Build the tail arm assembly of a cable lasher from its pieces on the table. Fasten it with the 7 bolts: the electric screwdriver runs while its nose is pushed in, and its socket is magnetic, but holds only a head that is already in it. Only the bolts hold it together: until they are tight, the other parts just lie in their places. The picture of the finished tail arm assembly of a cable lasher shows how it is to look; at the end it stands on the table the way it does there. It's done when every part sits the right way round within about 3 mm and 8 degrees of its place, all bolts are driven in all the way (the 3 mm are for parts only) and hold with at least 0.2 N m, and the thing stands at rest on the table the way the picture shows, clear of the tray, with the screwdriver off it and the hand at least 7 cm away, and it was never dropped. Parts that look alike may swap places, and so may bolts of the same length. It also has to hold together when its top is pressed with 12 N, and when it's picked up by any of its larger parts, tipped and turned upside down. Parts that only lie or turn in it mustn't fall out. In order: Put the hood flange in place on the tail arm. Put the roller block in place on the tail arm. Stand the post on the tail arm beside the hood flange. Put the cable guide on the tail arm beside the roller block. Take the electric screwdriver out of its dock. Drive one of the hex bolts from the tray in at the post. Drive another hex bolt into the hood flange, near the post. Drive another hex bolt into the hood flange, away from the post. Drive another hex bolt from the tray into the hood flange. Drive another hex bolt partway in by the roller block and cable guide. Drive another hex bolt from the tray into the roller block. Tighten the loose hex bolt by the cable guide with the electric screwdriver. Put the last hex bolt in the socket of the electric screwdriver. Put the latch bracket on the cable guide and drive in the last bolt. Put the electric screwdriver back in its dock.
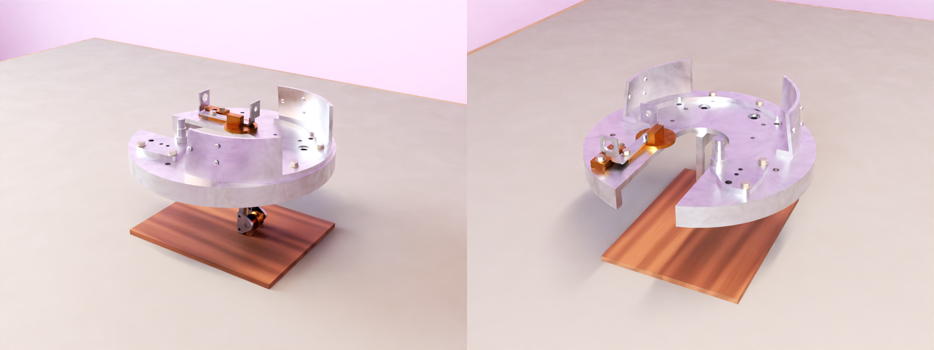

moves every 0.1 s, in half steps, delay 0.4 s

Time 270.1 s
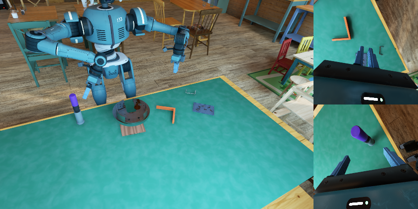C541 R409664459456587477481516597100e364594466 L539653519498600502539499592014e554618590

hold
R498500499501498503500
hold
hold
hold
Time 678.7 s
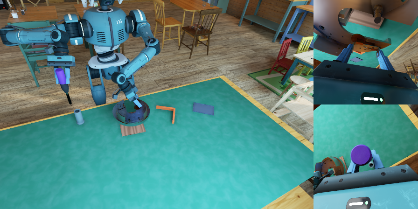C541 R395633436503583444400498491035e321598487 L482683470546588516467500594073e502616520

L500504500
hold
hold
hold
hold
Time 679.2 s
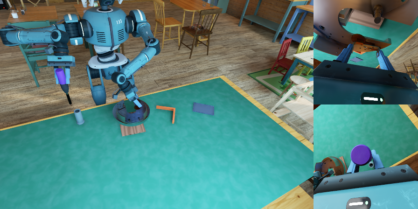C541 R395633436503583444400498491035e321598487 L482683470546588516467500594073e502616520

hold
hold
hold
hold
hold
Le495490497
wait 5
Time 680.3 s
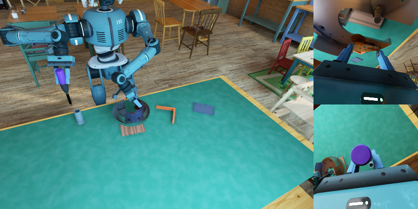C541 R395633436503583444400498491035e321598487 L482683470545588516467500594073e502615520

hold
L499504502
L501504503
L502504501
L501502498
hold
L497504501
hold
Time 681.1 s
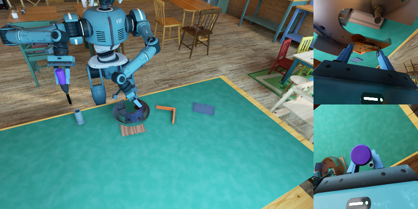C541 R395633436503583444400498491035e321597487 L482683470545588515467501594073e502614520

L500500500
L500500500
hold
L500504500
hold
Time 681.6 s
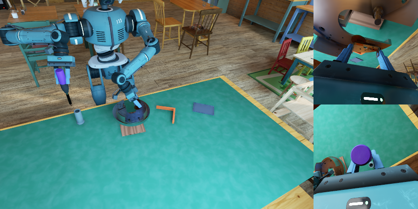C541 R395633436503583444400498491035e321597487 L482683470545588516467500594073e501614520

L500504500
hold
L500504500
L500504500502500501500
L500506500
hold
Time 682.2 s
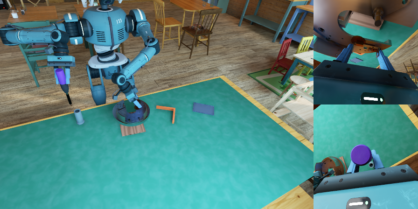C541 R395633436503583444400498491035e321597487 L482684470545588516467500594073e501615520

L502506501
hold
L501504503
L502504501500500500500
L500500500
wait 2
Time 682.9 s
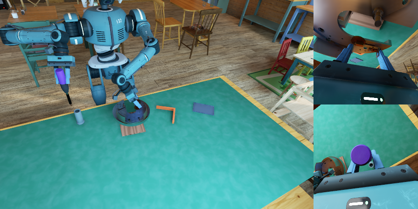C541 R395633436503583444400498491035e321597487 L482684470545588516467500594073e501615520

hold
hold
hold
hold
hold
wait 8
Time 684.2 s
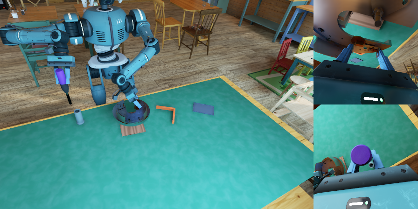C541 R395633436503583444400498491035e321597487 L482684470545588516467500594073e501615520

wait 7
L500500500500500500514
L500500500500500500509
hold
hold
hold
L498496499
L496490500
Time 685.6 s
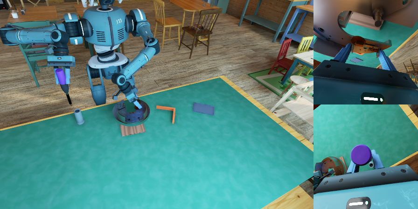C541 R395633436503583444400498491035e321597487 L482684470545588516467500594084e501615520

L494478499
L492468498
L490460497
L489458499
L494464499
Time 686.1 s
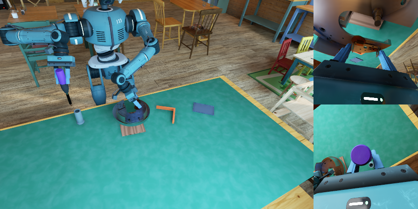C541 R395633436503583444400498491035e321597487 L481683470545588516467500594082e501614520

L498474499
hold
L502496501
hold
hold
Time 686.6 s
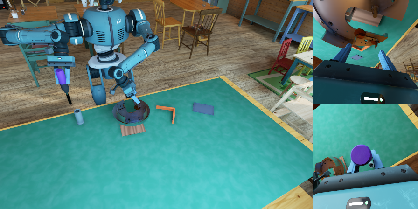C541 R395633436503583444400498491035e321597487 L479673469545588516467500594082e500609519

hold
hold
hold
hold
hold
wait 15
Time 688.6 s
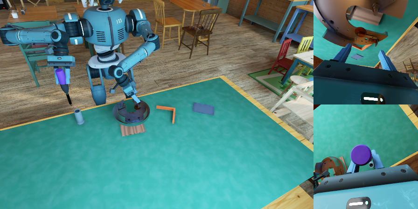C541 R395633436503583444400498491035e321597487 L480672469545588516467500594082e501608519

hold
hold
hold
hold
hold
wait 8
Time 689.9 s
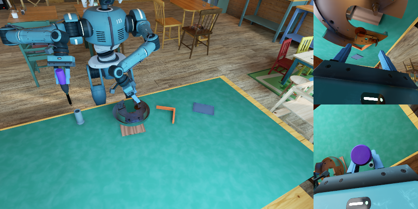C541 R395633436503583444400498491035e321597487 L480672469545588516467500594082e501608519

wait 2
R507498504 L504496505499500502500
R517498507 L511490508
R537498516 L525484521499500506500
R559498525 L542480536496500511500
R578500532 L558478548494500515500
R589502533 L565480552496500516500
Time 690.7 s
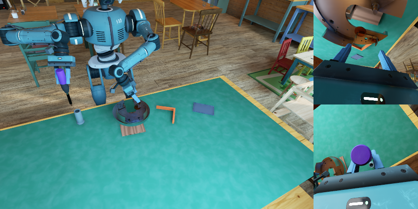C541 R396633436503583444400498491035e321597486 L480672470545588516467500594082e501608519

R594502533 L568480555498500517500
R597500535e599474456 L569480558496500516500
R601500537 L570482559496500516500
R600498539 L570482559496498516500
R597500539 L571484557497498519500
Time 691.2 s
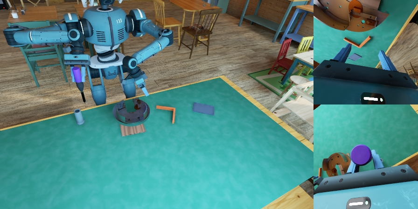C541 R414634443503583444400497491035e334594477 L493666481535593512467500594082e521604529

R596498537498500499500 L570484555495500518500
R599498540 L570484555496500516500
R600498543 L568484555496500516500
R597498544 L566482554496500516500
R594498540 L569478554496500516500
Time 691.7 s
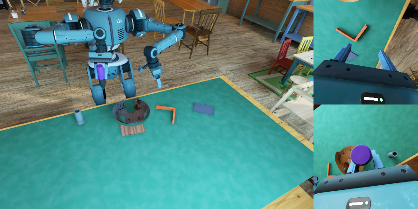C541 R440634453503583444400497491035e362589468 L512661496520598508467499594082e542602552

R593502538 L565476552496500516500
R592506537 L558478548497500514500
R575516530 L545486538499500511500
R551528519498500499500 L529490525498500508500
R527532508 L516494513
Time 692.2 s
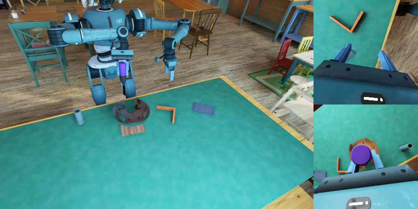C541 R466634464503583444400497492035e391587469 L530656511505600503467499595082e553602578

R510528503
R502516501
R500506500
L499500502
hold
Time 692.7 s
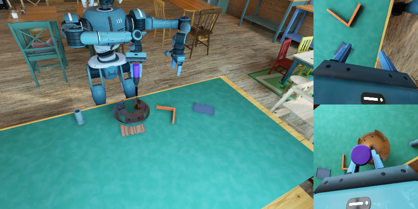C541 R480640470503582443400498492035e408590475 L539652518497600500468499595082e554603592

hold
hold
hold
hold
hold
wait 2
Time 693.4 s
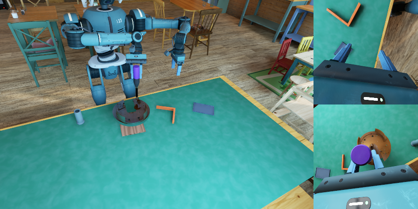C541 R480642470503582443400498492035e409591475 L539652518498600501468499595082e554603592

L500500500
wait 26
R499498502
R499500502
R498502504
R498508504
R501514503
R501520503
R502520501
R500514500
R500508500
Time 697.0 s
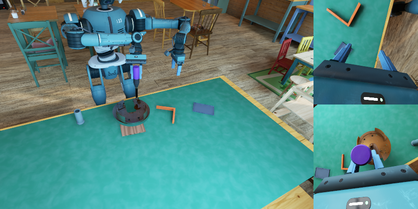C541 R480644470503582443400498492035e409591475 L539653518498600501468499595082e554603592

R499504502
hold
hold
hold
hold
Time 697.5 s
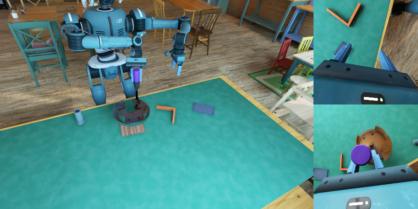C541 R480648470503582443400498492035e409594475 L539653518498600501468499595082e554603592

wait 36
R500500500
R500504500
R499506502
R499506502
R500506500
